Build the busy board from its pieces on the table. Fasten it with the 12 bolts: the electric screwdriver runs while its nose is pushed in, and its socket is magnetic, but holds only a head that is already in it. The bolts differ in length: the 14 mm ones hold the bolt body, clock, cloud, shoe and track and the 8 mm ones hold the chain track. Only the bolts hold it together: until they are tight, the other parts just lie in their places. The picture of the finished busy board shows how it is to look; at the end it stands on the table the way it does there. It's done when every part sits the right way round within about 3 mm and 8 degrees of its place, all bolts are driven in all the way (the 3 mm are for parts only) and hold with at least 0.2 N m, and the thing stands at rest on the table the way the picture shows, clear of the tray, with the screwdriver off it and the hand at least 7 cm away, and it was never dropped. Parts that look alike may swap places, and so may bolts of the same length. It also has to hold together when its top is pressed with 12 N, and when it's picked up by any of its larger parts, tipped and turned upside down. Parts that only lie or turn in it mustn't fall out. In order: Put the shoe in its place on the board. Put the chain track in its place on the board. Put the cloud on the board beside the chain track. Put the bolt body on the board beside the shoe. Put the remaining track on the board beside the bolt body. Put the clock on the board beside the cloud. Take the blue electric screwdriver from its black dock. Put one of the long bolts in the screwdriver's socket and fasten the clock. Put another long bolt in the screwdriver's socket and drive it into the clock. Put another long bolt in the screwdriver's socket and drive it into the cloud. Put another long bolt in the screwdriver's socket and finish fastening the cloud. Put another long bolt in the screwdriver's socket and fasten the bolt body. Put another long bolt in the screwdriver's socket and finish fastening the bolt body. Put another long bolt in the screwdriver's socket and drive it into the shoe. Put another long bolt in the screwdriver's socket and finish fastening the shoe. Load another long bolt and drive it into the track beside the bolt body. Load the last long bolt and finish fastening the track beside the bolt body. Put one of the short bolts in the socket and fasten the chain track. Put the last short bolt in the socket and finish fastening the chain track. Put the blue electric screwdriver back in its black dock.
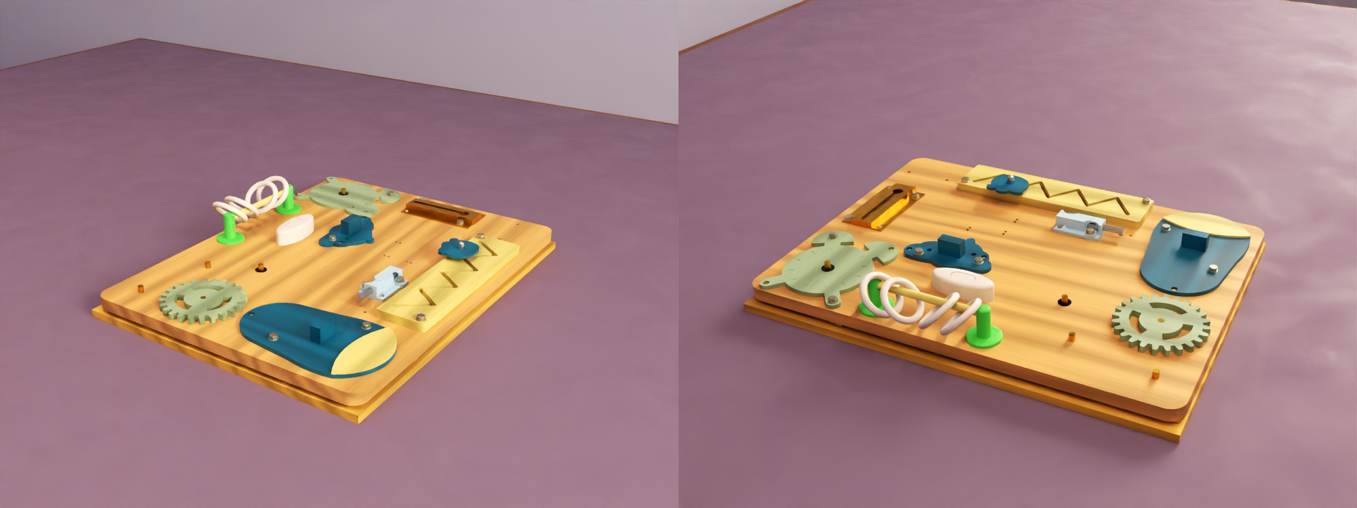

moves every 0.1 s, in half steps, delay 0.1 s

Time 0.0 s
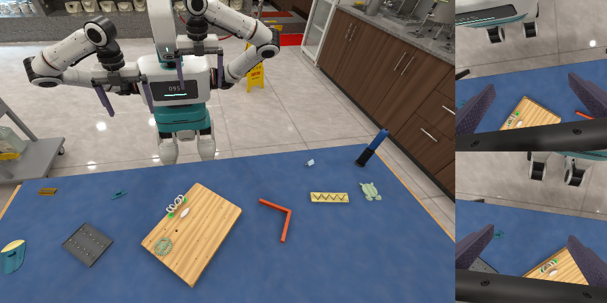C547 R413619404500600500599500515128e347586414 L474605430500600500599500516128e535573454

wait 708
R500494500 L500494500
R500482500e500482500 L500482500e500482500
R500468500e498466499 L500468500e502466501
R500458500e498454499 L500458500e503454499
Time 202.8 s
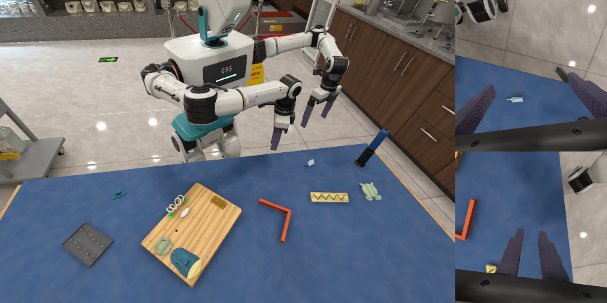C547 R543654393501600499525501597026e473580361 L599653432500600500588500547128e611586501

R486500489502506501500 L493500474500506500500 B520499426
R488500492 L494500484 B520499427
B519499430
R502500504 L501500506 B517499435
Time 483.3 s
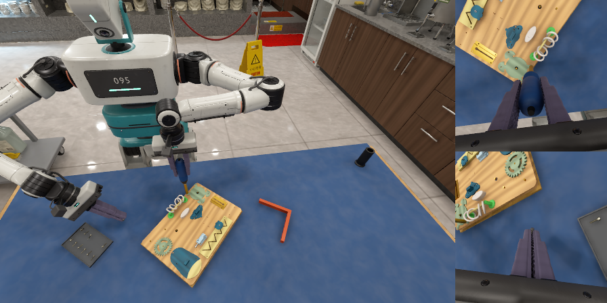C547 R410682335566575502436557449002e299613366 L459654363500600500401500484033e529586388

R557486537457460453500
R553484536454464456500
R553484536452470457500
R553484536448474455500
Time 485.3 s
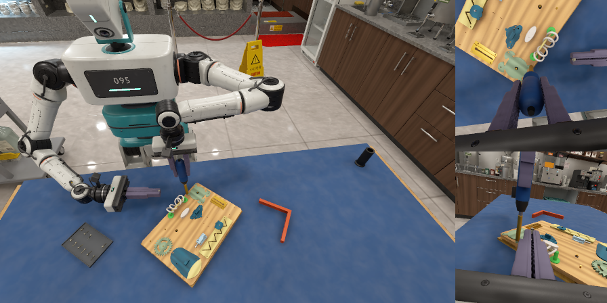C547 R437673355599508507507502400002e311652393 L459655363500600501401501484033e529586388

L500506500
hold
L498508499
hold
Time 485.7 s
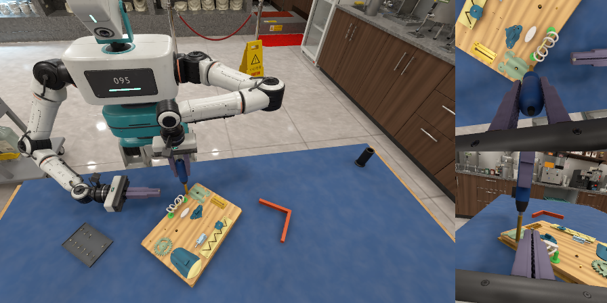C547 R437673355599508507507502400002e311651393 L459655363500600500401500484033e529586388

hold
hold
hold
hold
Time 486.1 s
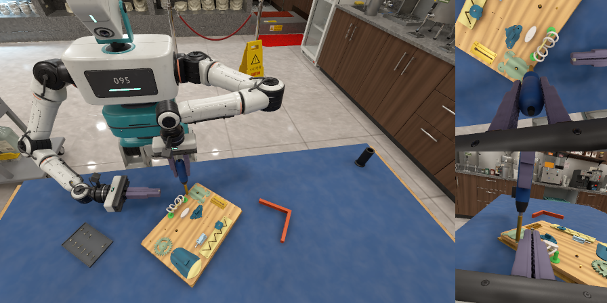C547 R437673355599508507507502400002e311651393 L459655363500600500401501484033e529587388

hold
hold
hold
hold
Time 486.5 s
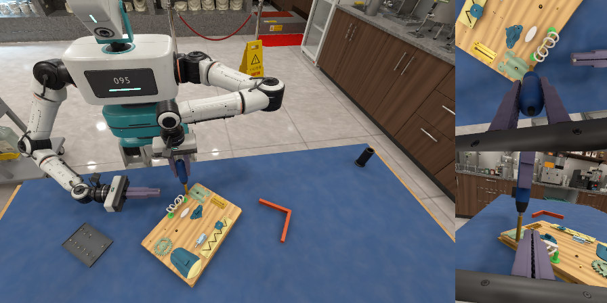C547 R437673355599508507507502400002e311651393 L459655363500600500401500484033e529587388

hold
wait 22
L500502500500496500500
L500498500500488500500
L500494500499488502500
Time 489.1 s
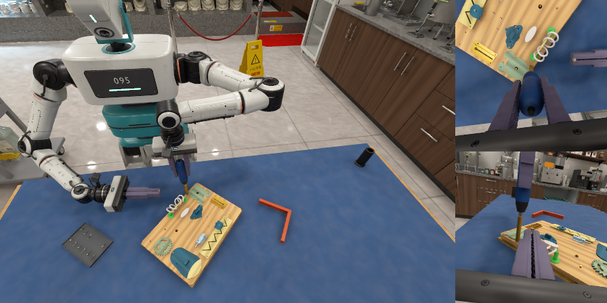C547 R437673355599508507507502400002e311652393 L459655363501600501402501482033e529586388

L500490500499494502500
L499482502
R500500500 L497476501e499482502
L492470497
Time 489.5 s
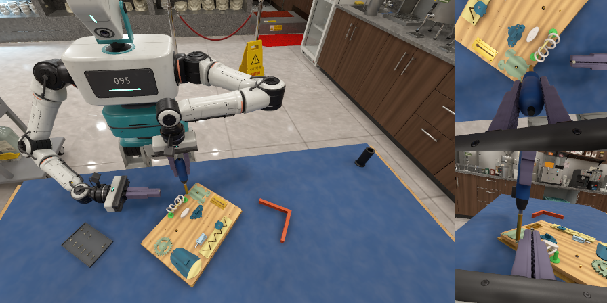C547 R437673354599508507507502400002e311652393 L459652363500600500402500478033e530584389

L478458493
L457446489500504500500
L437440483500506500500
L426438478500506500500
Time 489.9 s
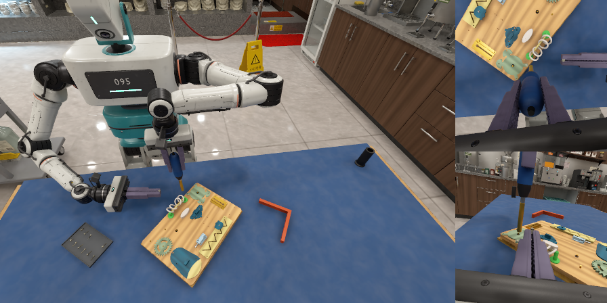C547 R437673354599508507507502400002e311652393 L453642361500600500402500480033e522578382

L423440479500506500500
L437454483499506502500
L458478487
L478494493499502502500
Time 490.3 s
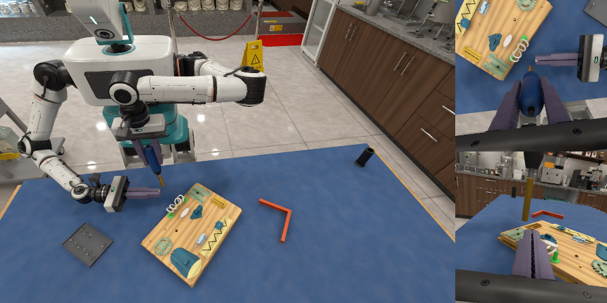C547 R437673354599508507507502400002e311652393 L438631357500600500401500484033e509573374

hold
hold
hold
hold
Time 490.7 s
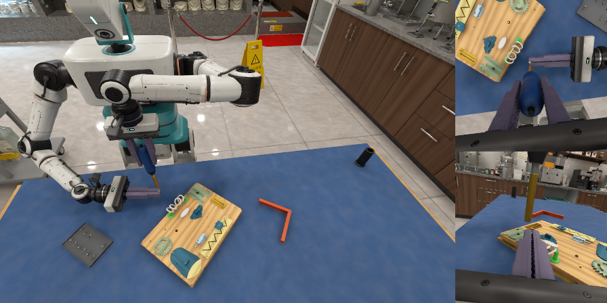C547 R437673354599508507507502400002e311652393 L436631356499600500401499484033e509573373

hold
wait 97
L502502494
L503506488
L505508489
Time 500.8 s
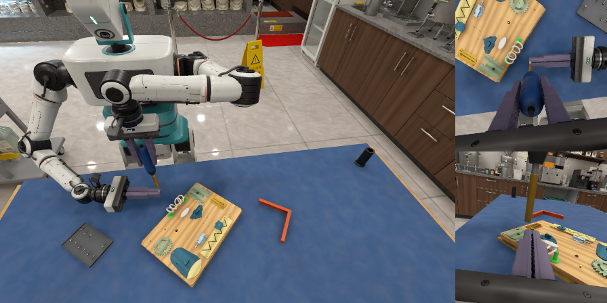C547 R437673354599508507507502400002e311652393 L436632355499600500401500484033e509573373

L503506492
R500498500 L500504496
L501504498
L500504500
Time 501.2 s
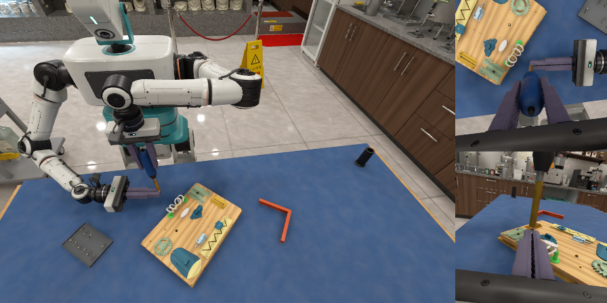C547 R437673354599508507507502400002e310652393 L437634354499600500401499484033e509574373

L500504500
L500504500
L500508500
L500510500
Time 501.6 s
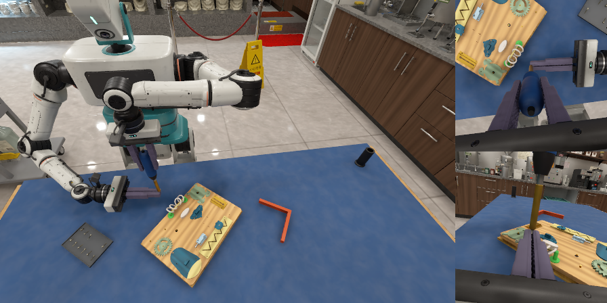C547 R437674354599509507507502400002e310652393 L437635354499600500401499484033e509575373

L500512500
L500512500
hold
hold
